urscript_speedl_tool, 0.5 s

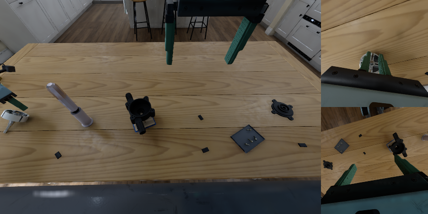R 78 135 220, 0 100 1, -100 0 -2, 110. L -603 421 310, 0 100 0, 88 0 -47, 23. Base. Head -1 54. Camera 1244, 0 81 59, 100 0 0

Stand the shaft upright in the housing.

speedl(in_tool([0.000, 0.000, 0.000, 0.00, 0.00, 0.00]), a=5) # right
rq_move(0) # right
speedl(in_tool([-0.017, -0.003, 0.009, 0.00, 0.00, 0.00]), a=5) # left
rq_move(202) # left
set_base([0.000, 0.000, 0.000])
set_head([0.00, 0.00])
